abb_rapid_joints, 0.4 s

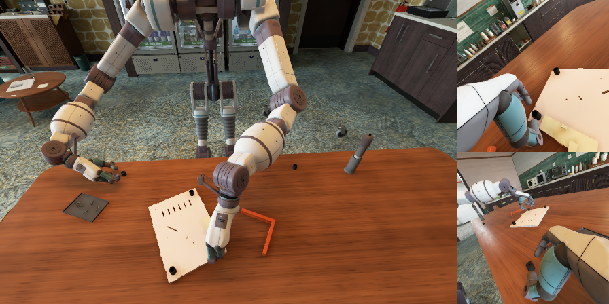R joints 8 49 -5 76 111 -77 -38, 463 -441 784, -39 64 -67, 85 52 0, 23, tips 24 28 133, 25 89 135, 9 54 93. L joints 55 17 -55 69 26 -56 31, 824 11 795, 0 0 -100, -97 25 0, 23, tips 24 -27 134, 25 -87 135, 9 -54 93. Torso joints 554. Base. Camera 1112 38 1487, -73 3 -68, 5 100 -2
T_ROB_R: MoveAbsJ [8.3,49.4,-5.4,76.4,110.6,-76.6,-37.5], vmax, fine, tool0;
T_ROB_R: g_MoveTo 23.2;
T_ROB_R: Set_thumb [24.2,27.7,133.1];
T_ROB_R: Set_index [25.1,88.7,135.2];
T_ROB_R: Set_middle [8.7,53.9,93.1];
T_ROB_L: MoveAbsJ [55.2,16.7,-55.2,69.4,26.3,-56.1,30.5], vmax, fine, tool0;
T_ROB_L: g_MoveTo 23.0;
T_ROB_L: Set_thumb [24.0,-27.1,134.2];
T_ROB_L: Set_index [25.1,-86.9,134.7];
T_ROB_L: Set_middle [8.7,-54.3,92.7];
Set_torso [554.2];
Set_base [0.0,0.0,0.0];

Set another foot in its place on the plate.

T_ROB_R: MoveAbsJ [7.5,48.2,-6.7,77.0,109.9,-74.8,-38.0], vmax, fine, tool0;
T_ROB_R: g_MoveTo 23.4;
T_ROB_R: Set_thumb [24.2,27.5,133.1];
T_ROB_R: Set_index [25.1,88.8,135.2];
T_ROB_R: Set_middle [8.7,54.0,93.2];
T_ROB_L: MoveAbsJ [53.1,23.0,-52.8,82.5,26.1,-64.3,34.5], vmax, fine, tool0;
T_ROB_L: g_MoveTo 23.6;
T_ROB_L: Set_thumb [24.0,-27.1,133.2];
T_ROB_L: Set_index [25.1,-88.9,134.7];
T_ROB_L: Set_middle [8.8,-54.0,92.2];
Set_torso [555.2];
Set_base [-0.2,0.0,0.0];
